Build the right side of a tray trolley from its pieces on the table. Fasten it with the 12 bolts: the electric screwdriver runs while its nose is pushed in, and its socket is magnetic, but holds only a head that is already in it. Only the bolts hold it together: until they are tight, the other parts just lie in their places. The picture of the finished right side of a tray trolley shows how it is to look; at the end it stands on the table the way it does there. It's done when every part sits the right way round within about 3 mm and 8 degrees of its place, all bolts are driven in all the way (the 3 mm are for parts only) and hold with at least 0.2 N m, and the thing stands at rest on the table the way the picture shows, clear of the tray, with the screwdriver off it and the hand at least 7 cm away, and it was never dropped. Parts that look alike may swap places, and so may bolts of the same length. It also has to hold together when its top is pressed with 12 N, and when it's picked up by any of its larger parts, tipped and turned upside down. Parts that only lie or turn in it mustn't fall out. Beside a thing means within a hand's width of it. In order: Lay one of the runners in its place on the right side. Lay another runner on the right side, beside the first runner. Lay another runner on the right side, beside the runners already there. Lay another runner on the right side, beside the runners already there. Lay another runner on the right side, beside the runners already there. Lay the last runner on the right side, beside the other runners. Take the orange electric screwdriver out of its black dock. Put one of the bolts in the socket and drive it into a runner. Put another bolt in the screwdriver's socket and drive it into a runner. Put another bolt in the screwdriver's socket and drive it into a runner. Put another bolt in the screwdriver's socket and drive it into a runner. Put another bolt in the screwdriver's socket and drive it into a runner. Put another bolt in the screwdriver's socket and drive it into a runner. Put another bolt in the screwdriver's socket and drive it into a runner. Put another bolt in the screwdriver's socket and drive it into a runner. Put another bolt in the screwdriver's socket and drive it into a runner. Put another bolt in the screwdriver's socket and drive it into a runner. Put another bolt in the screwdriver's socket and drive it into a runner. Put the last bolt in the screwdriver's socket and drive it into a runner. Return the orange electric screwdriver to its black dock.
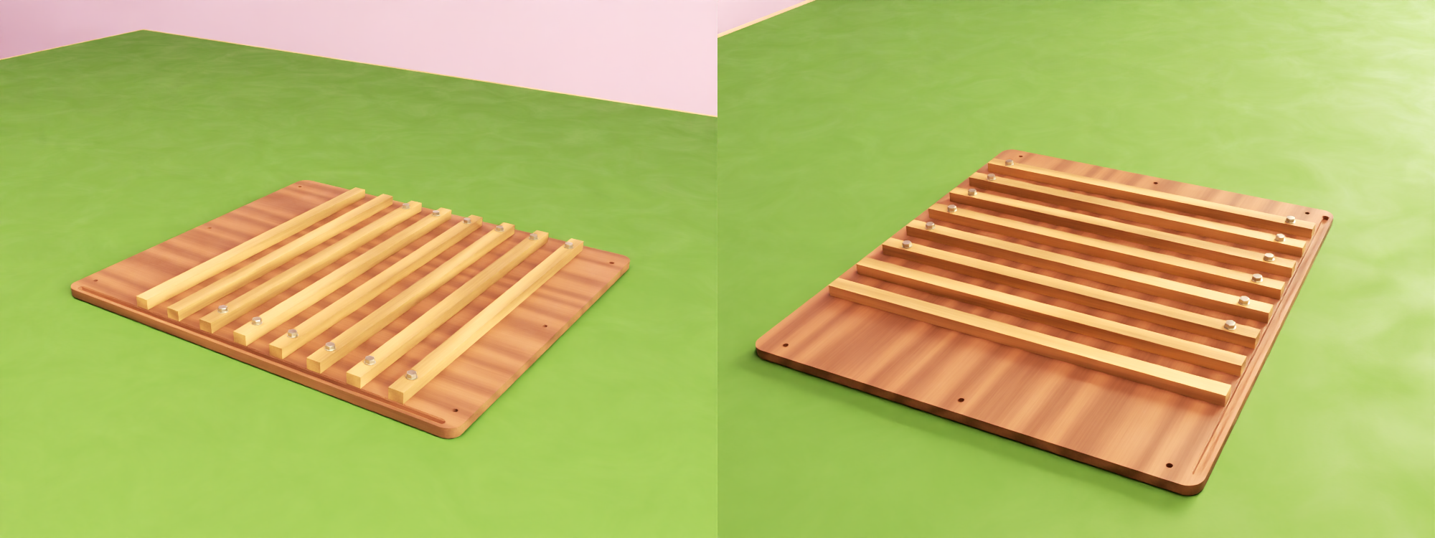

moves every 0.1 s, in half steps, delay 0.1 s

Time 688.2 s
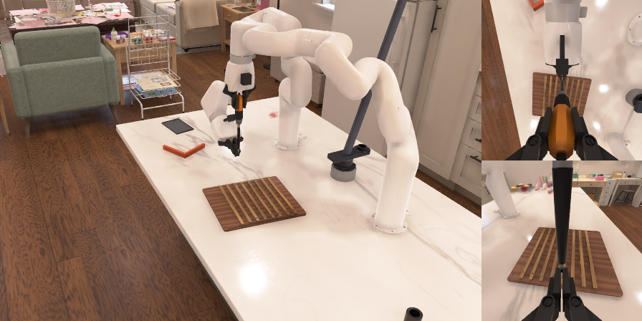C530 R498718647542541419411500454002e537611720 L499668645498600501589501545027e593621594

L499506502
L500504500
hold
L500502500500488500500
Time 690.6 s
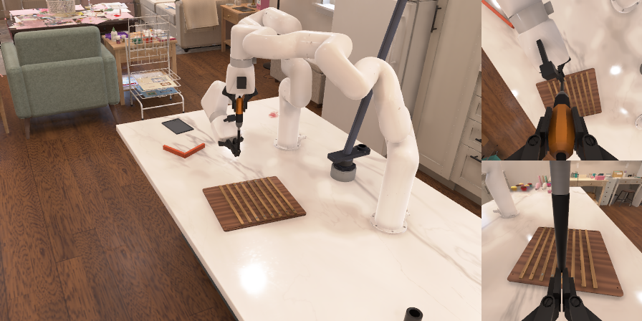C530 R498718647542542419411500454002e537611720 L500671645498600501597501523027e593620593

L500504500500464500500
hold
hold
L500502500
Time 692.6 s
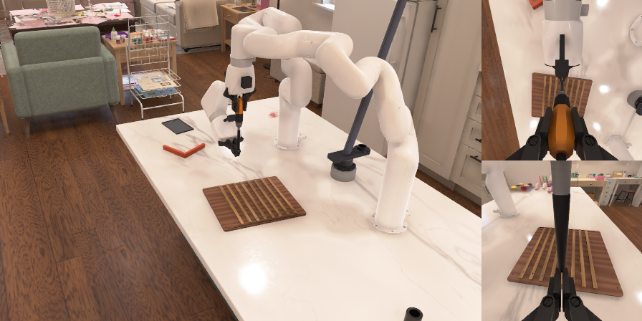C530 R498718647542542419411500454002e537611720 L499671645498600501589501546027e594620594

L501490498
L500490500
hold
L500496500
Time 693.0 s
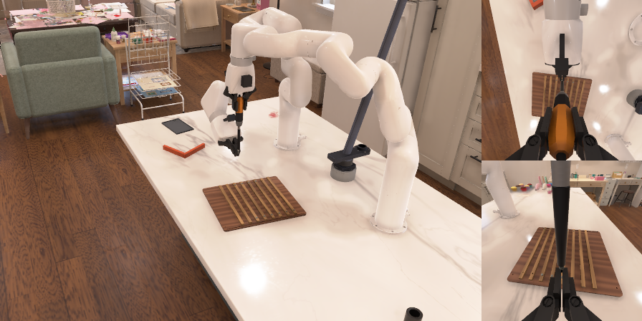C530 R498718647542541419411500454002e537611720 L500670644498600501589501545027e594620594

hold
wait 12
L499500502
L499502502
L499504502
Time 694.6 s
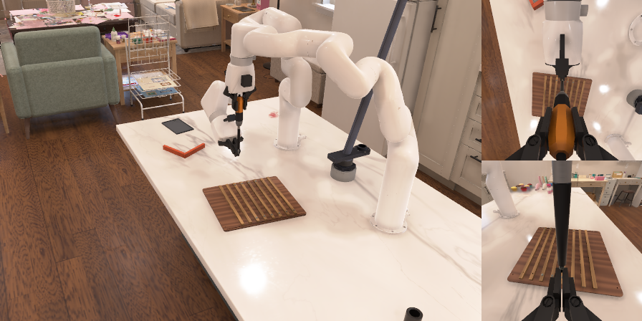C530 R498718647542541419411500454002e537611720 L499670645498600501589501545027e594620594

hold
L500502500
hold
L500502500
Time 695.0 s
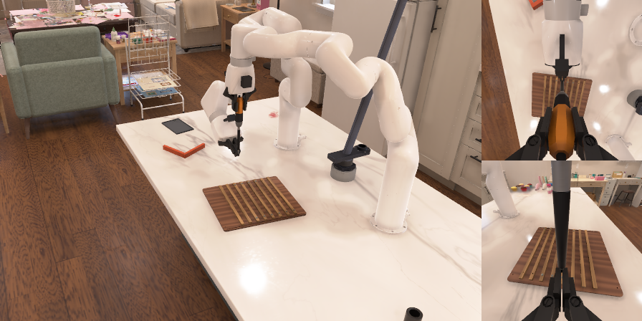C530 R498718647542541419411500454002e537611720 L499671645498600501589501545027e594620594

L500500500500482500500
L500500500500454500500
L500500500500428500500
L501500498500412500500
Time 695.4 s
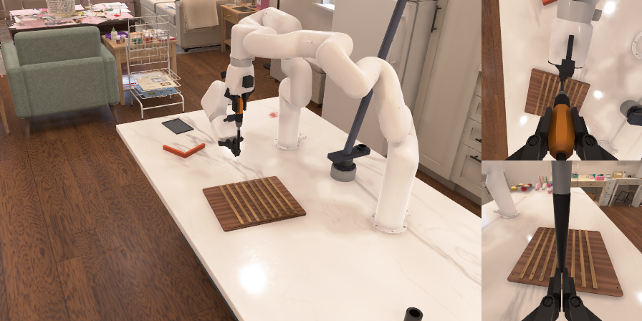C530 R498718647542541419411500454002e537611720 L499671645498600501571501571027e594620594

L501500498500422500500
L500500500500446500500
L500500500498492499500
L500500500500546500500
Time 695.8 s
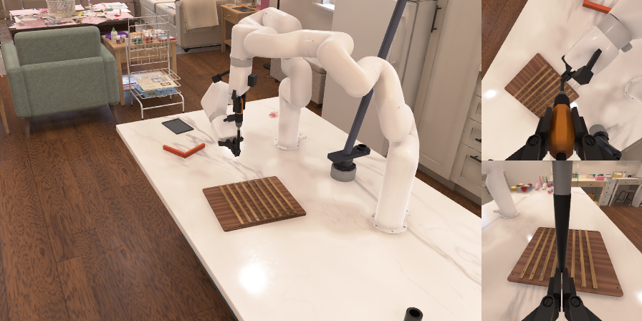C530 R498718647542542419411500454002e537611720 L499671645497600499541502591027e594620595

L500500500501586498500
L500500500501606498500
L504502502500614500500
L503500499500616500500
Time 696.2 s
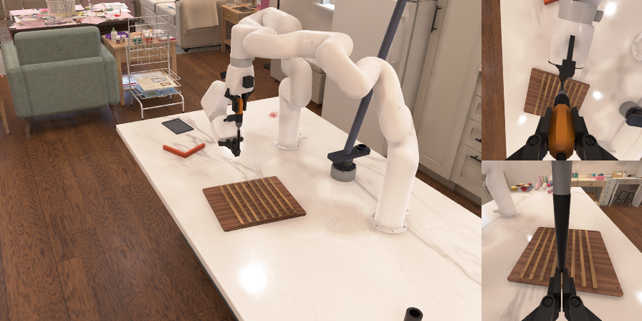C530 R498718647542542419411500454002e537611720 L499671645498600501586501551027e594620594

L503500499500608500500
L502500501498598499500
L502500501498560499500
L500500500500510500500
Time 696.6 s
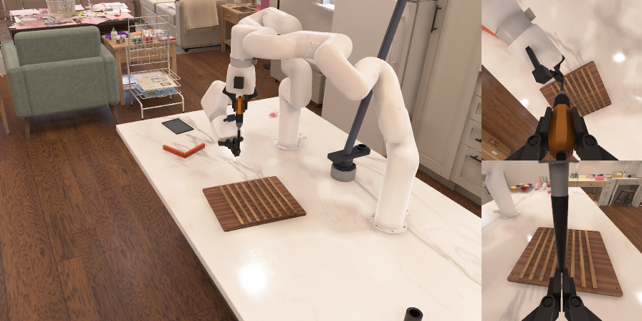C530 R498718647542542419411500454002e537611720 L500671645499600502598502478027e593620592

L498500499500462500500
L499498502498426499500
L499498502500412500500
L498500499500418500500
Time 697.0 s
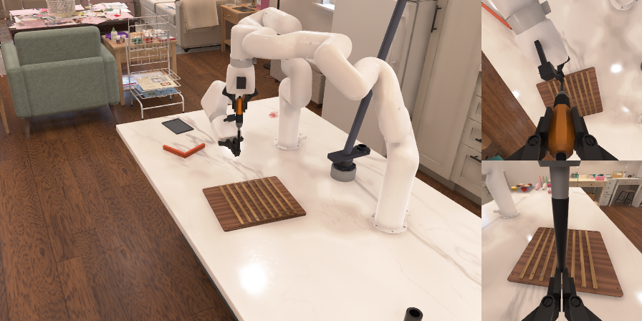C530 R498718647542542419411500454002e537611720 L500671645499600501599501512027e593620593

L500500500500440500500
L502502501500474500500
L500500500500494500500
hold
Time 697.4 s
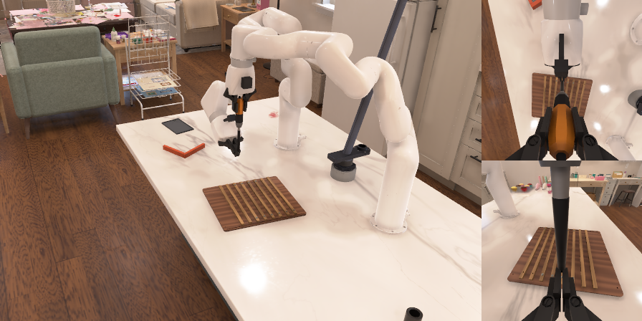C530 R498718648542542419411500454002e537611720 L500671645498600501589502545027e594620593

L500498500
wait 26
R500500500500500500514
R500500500500500500505
hold
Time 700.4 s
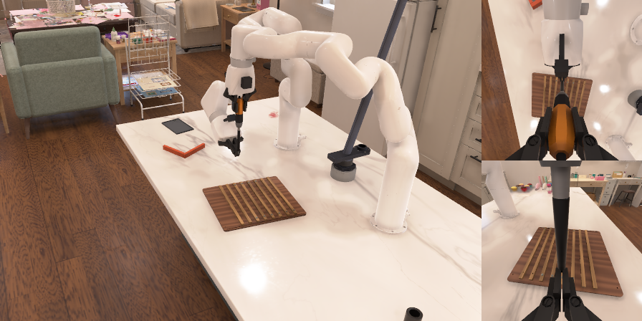C530 R498718647542542419411500454005e537611720 L500671645498600501589502545027e593620593

hold
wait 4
R498500504
R493500517
R484502532
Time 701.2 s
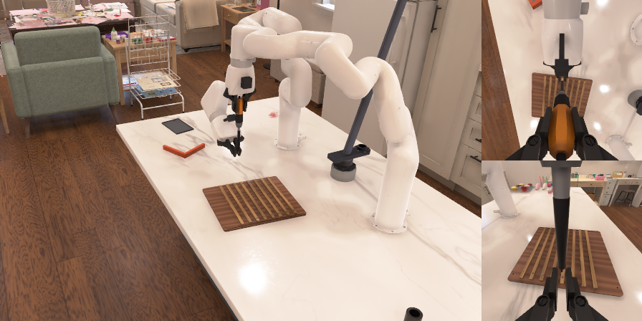C530 R497718649542542419411500454011e537611720 L500671645498600501589501545027e593620593

R471502551 L500494500
R465500566 L500492500
R461500570 L504494500
R471500557 L514500497
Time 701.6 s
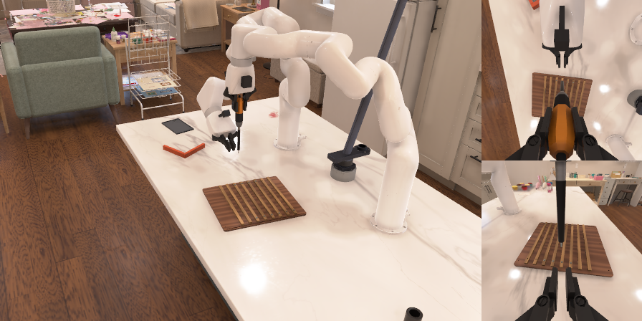C530 R492718660541542419411500455011e535612722 L500670645498600501589502545027e593620593

R479500539 L529506498
R489500521 L545514496
R497500507 L563526497
L572536494
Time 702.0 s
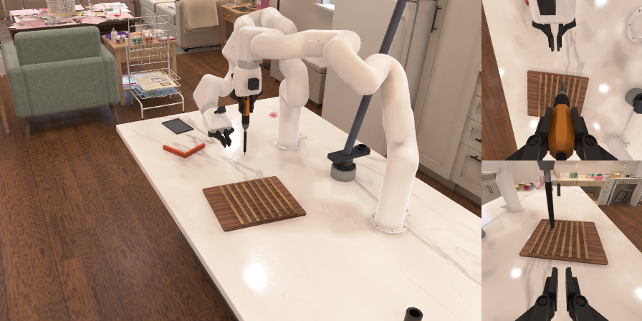C530 R488718667542541419411500454011e532612723 L507673644498600501589502545027e599617592

R500500500 L571542496
L563548495
R500500500 L546552494
L530552496
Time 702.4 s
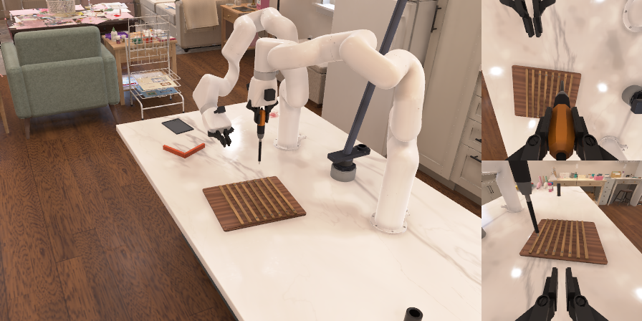C530 R488718667542541419411500454011e532613723 L521683643498600501589502545027e613611588

L514548497
L505538498
L500526500
L500516500
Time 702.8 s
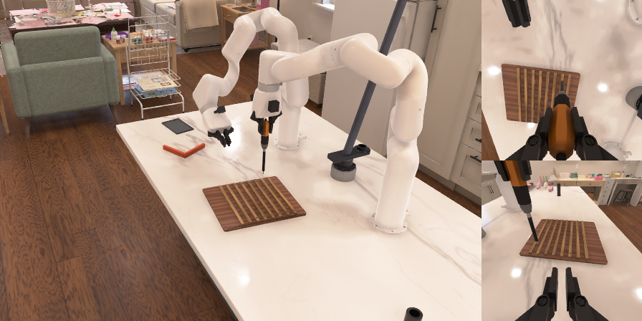C530 R488718667542541419411500454011e532613723 L524693643498600501589502545027e615611588

L500508500
hold
hold
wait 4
R497502501503502499500
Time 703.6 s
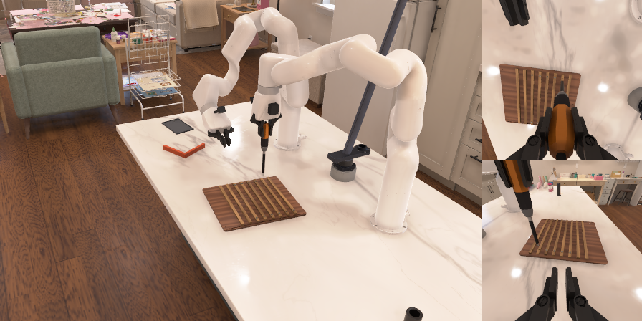C530 R488718667542542419411500454011e532613723 L524694643498600501589501545027e614611588

R494502504504504495500
R492504508508506492500
R489506510508508491500
R486508511512510488500
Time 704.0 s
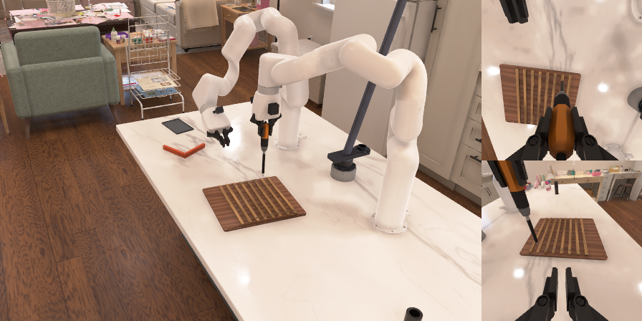C530 R486719669540543419409507458011e532613723 L524694643498600501589502545027e614611588

R483510514515512485500
R479510517517516481500
R475512522520520478500
R472514525521522476500
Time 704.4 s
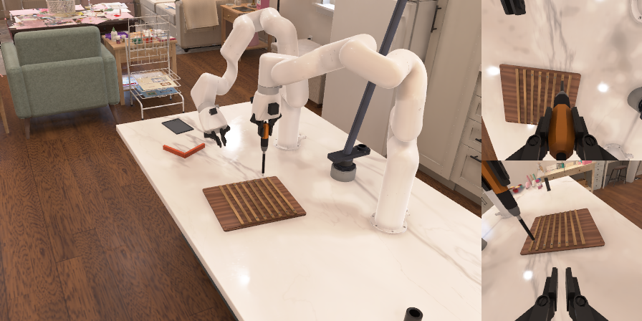C530 R482721672538547420408521469011e531613723 L524694643498600501589502545027e614611588

R470514528524524475500
R469516532525526472500
R466514533525530472500
R464518537529534469500
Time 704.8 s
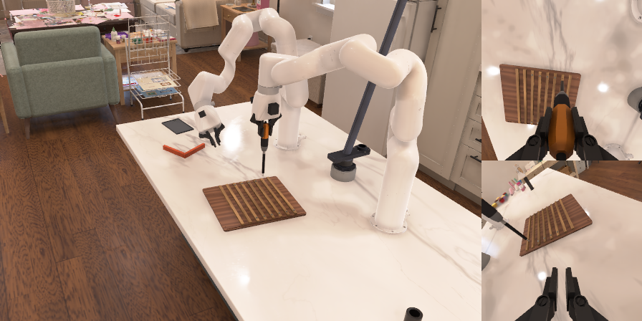C530 R475725679533555423411546495011e529614724 L524694643498600501589502545027e614611588

R461518540529536469500
R459518543530538467500e492504509
R460518548530542467500
R457516549530546467500
